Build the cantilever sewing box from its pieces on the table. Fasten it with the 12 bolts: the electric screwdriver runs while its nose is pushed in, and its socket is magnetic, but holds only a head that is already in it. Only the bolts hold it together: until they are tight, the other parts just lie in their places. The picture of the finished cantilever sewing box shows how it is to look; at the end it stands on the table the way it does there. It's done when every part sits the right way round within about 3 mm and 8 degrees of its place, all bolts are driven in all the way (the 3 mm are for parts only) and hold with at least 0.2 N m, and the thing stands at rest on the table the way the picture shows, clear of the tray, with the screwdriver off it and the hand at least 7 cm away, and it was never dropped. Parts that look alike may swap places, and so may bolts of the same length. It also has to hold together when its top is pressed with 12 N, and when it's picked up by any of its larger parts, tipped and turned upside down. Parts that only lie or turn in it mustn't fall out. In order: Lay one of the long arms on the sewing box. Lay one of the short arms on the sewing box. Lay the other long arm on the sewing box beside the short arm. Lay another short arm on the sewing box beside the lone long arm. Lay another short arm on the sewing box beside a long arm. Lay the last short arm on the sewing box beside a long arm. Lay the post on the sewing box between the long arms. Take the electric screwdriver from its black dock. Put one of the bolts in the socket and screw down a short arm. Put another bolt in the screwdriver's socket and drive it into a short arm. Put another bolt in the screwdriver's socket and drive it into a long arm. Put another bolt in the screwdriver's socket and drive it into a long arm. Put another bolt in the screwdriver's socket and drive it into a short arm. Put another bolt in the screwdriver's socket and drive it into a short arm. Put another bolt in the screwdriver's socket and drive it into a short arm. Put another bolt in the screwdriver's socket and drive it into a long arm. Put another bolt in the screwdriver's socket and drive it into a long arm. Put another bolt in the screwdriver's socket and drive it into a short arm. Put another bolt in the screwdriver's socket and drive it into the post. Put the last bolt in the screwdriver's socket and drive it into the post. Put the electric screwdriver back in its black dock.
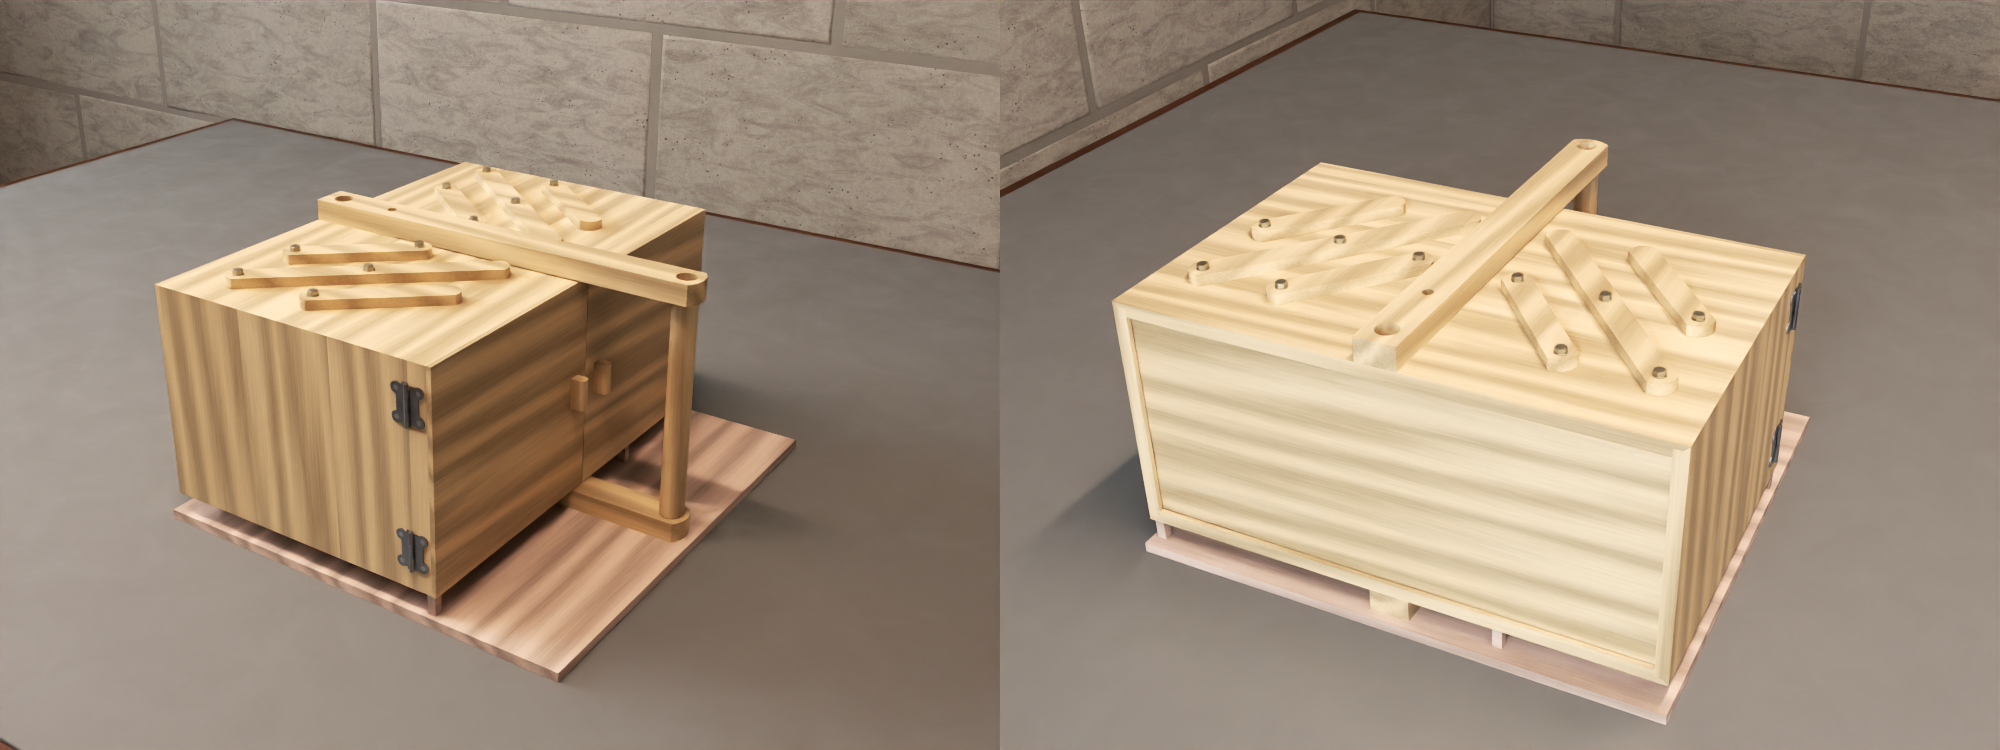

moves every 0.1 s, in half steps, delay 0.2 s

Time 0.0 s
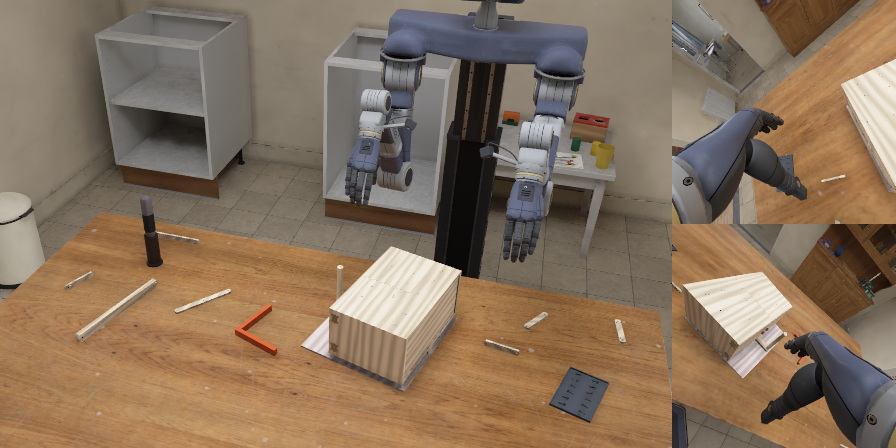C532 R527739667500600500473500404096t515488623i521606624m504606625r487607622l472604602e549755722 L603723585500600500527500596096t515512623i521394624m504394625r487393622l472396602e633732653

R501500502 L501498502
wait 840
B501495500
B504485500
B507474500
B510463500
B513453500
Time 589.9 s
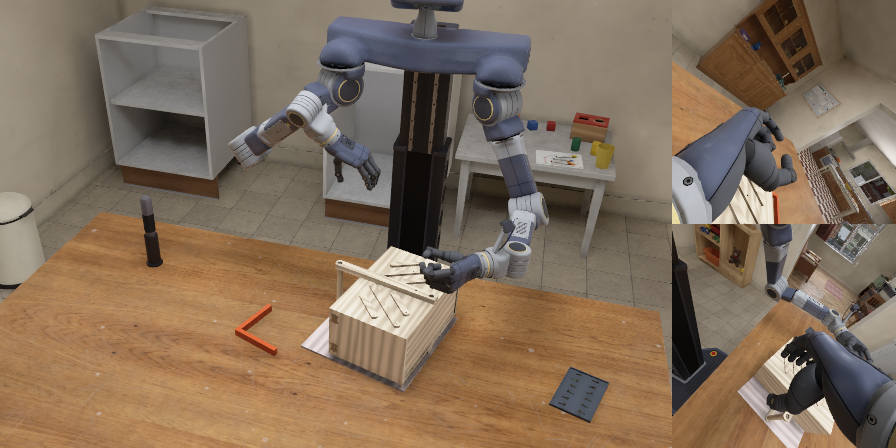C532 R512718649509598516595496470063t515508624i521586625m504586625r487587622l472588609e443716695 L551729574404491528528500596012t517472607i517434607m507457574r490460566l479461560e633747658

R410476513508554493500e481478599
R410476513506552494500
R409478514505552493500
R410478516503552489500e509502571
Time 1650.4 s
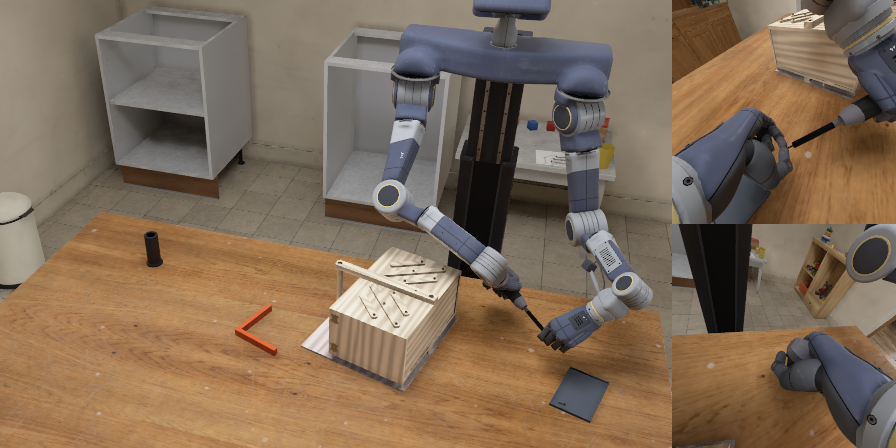C532 R609793628486596526581496559000t535564603i520539567m506537567r491533563l478531560e542733646 L635791581480589540588498547000t517462606i519445607m506457569r490459561l479461555e669751647

Lt500502500m500500503r500501503l500500502
Ri500506492 Lm500500501r500500501
Ll500500502
Rl500511487 L498498501
L500494500
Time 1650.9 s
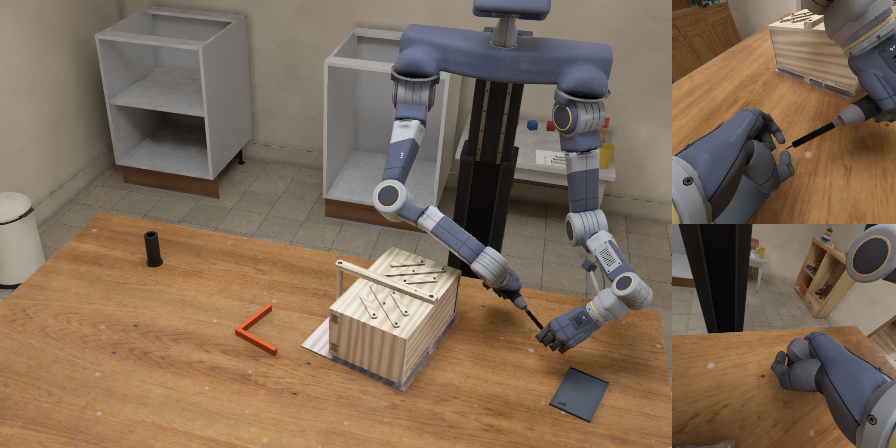C532 R609793628486596526581496559000t535564603i520538567m506537567r491533563l478531560e542733646 L635791581480589540588498547004t517466607i518439608m507457574r490460566l478461559e669751647

R499496505 L502490496
R496496509 L504488491
R492492514499502498500 L505488488498500501500
R489484518499506498500 L506486487496498500500
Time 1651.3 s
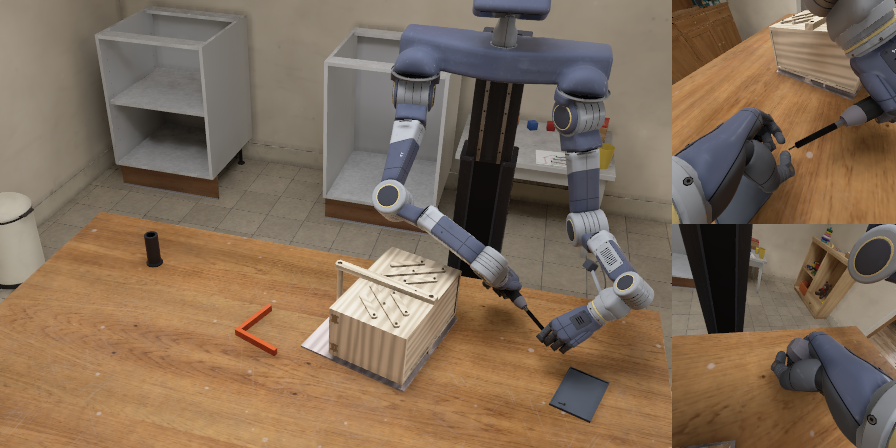C532 R609793629486596526581496559000t535564603i520539567m506537567r491533563l478531561e541733647 L636789580480589540588498547004t517467607i518439608m507457574r490460566l478461559e670751645

R488468519500512500500l499510486e467504515 L507488489496498500500
R485452518500518500500 L507490489496498500500
R485438514500528500500 L505494493
R485426506503538501500 L502496496
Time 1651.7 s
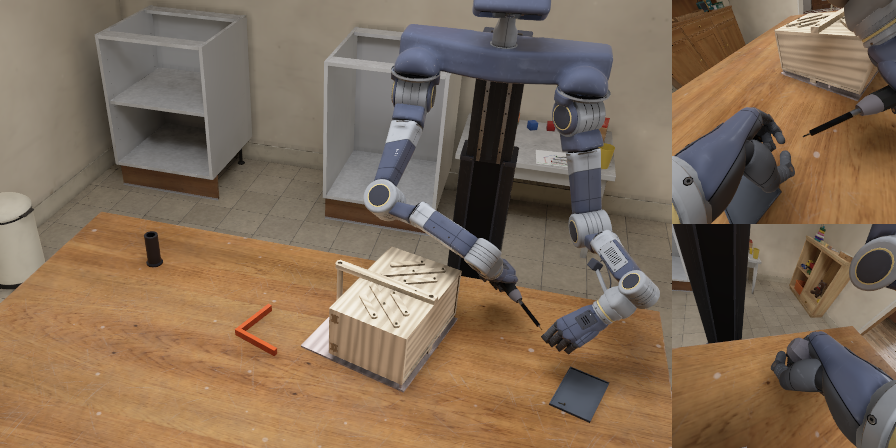C532 R606787632489596527586495551000t535564603i520539567m506537567r491533563l478531561e534735651 L638787577479590537587500549004t517467607i518439608m507457574r490460566l478461559e671750644

R484416500505544501500m499507492
R481412499507546500500e461500528
R477412500509546499500i501506493
R470412496512546500500
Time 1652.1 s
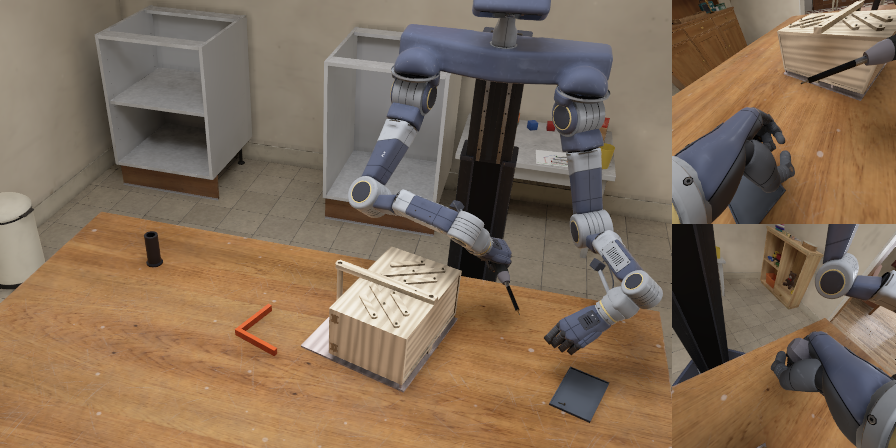C532 R603769633498594533598495521000t535564603i520539567m505537567r491533563l478531561e525736658 L638787576479591537587500549004t517467607i518439608m507457574r490460566l478461559e671749643

R465414495513546499500r499510490
R459416494514546496500e467496526
R452422493516546495500
R448426493519546493500m500507493
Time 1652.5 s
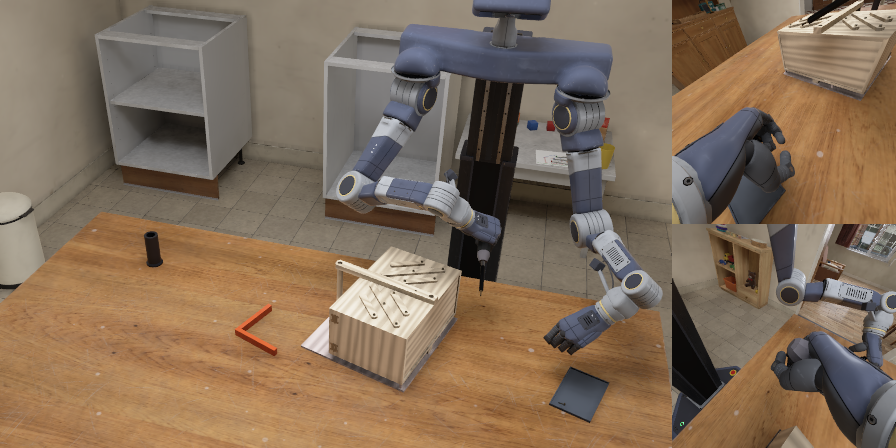C532 R596750632513590541599493484000t535564603i520539567m505537567r491533563l478531561e518736665 L638787576479591537587500549004t517467607i518439608m507457574r490460566l478461559e671749643

R445430493520544491500
R439436491519542489500
R437442491518542487500
R435448492519540484500
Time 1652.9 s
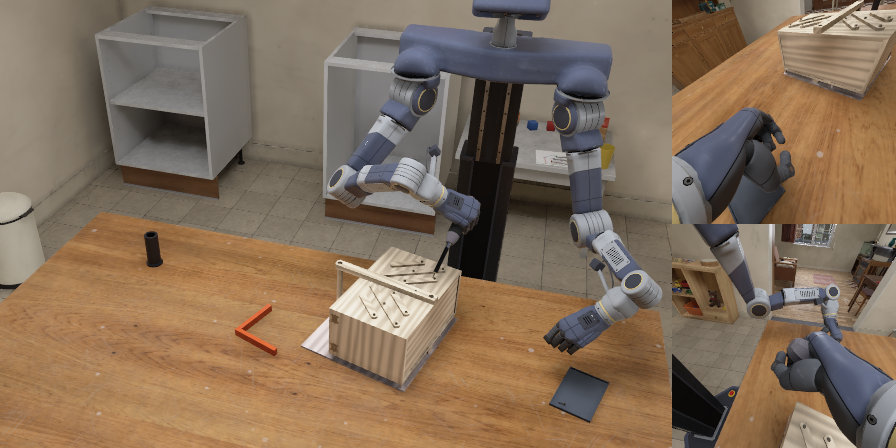C532 R585734630534582546586492450000t535564603i520539567m505537567r491533563l478531561e512737673 L638787576479591537587500549004t517467607i518439608m507457574r490460566l478461559e671750643

R432454491518540483500e486504543
R428458491517540481500
R427464494516540477500
R427468494515540475500m500507492
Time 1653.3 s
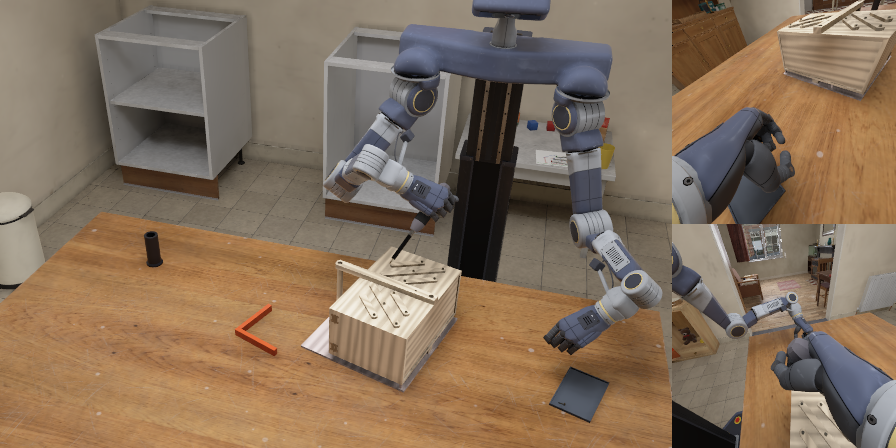C532 R570723627560568542564490424000t535564603i520539567m505537567r491533563l478531561e510739684 L638787576479591537587500549004t517467607i518439608m507457574r490460566l478461559e671750643

R427472494513538474500
R427478494510538473500
R429484493509538472500
R431486494506536471500e525516532
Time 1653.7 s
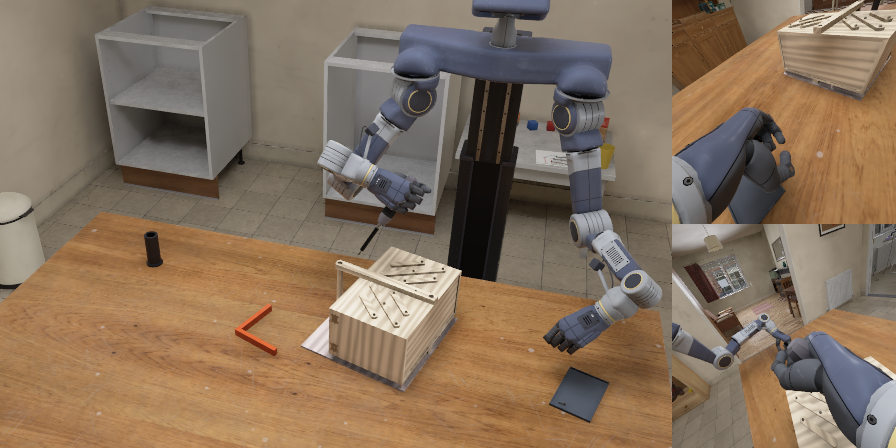C532 R557717625581551529540489409000t535564603i520539567m505537567r491533563l478531560e513743692 L638787576479591537587500549004t517467607i518439608m507457574r490460566l478461559e671750643

R440494496505530472500
R452502498503524477500
R469508499501518486500
R481512499500512493500
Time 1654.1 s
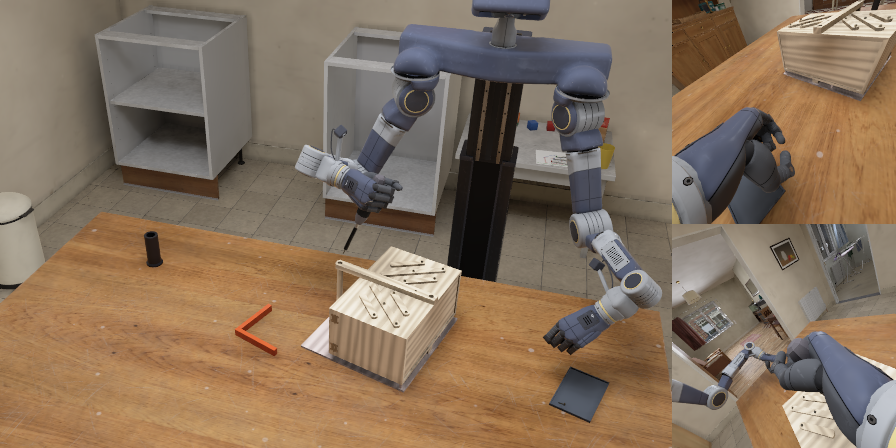C532 R541715622596528506510488401000t535564603i520539567m505537567r491533563l478531560e522748700 L638787576479591537587500549004t517467607i518439608m507457574r490460566l478461559e671750643

R491512501501506497500
R497510502
R499506503m501507493
R502504503
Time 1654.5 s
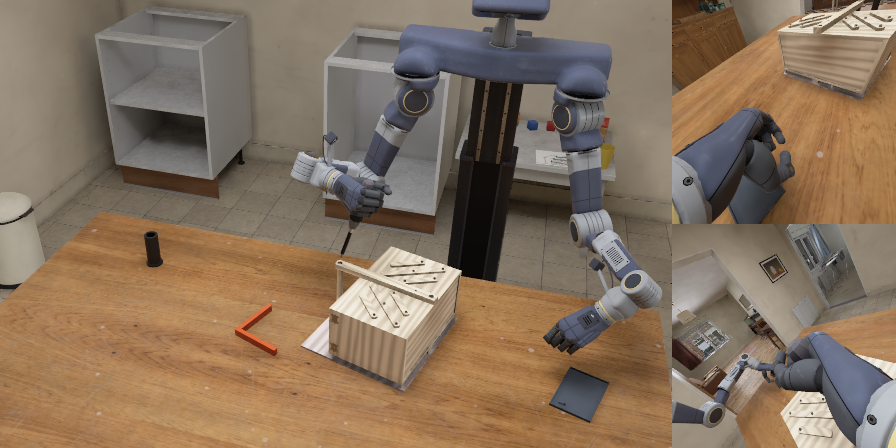C532 R538717621597523500503488401000t535564603i520539567m505537567r491533563l478531560e526750701 L638787576479591537587500549004t517467607i518439608m507457574r490460566l478461559e671749643

R502502503
R502500503500500504500m500507493
R501500502r499510491l499510486
hold
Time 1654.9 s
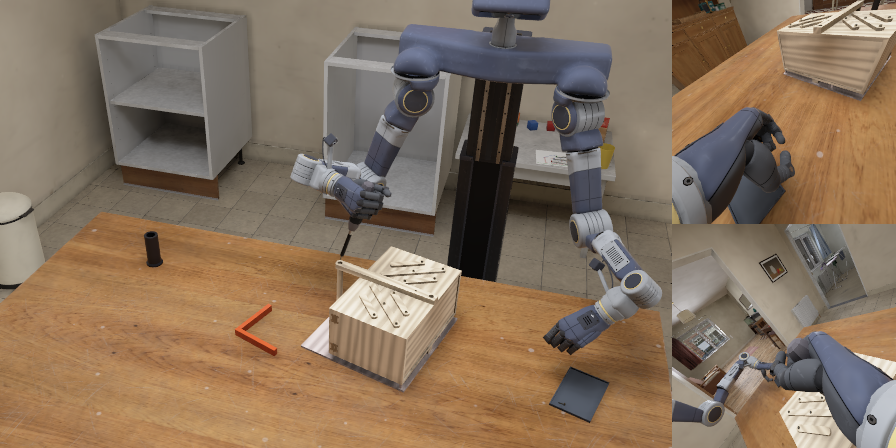C532 R538718621597523500503488401000t535564603i520539567m506537567r491533563l478531560e527750701 L638787576479591537587500549004t517467607i518439608m507457574r490460566l478461559e671750643

hold
Rm499507493
hold
hold
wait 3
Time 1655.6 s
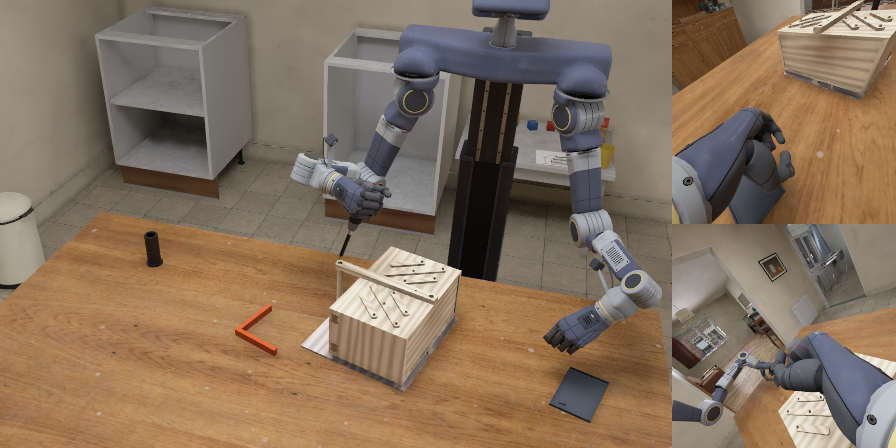C532 R538718621597524500503489401000t535564603i520539567m505537567r491533563l478531560e526750701 L638787576479591537587500549004t517467607i518439608m507457574r490460566l478461559e671750643

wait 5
Rm500507493
Rr499510490
hold
hold
hold
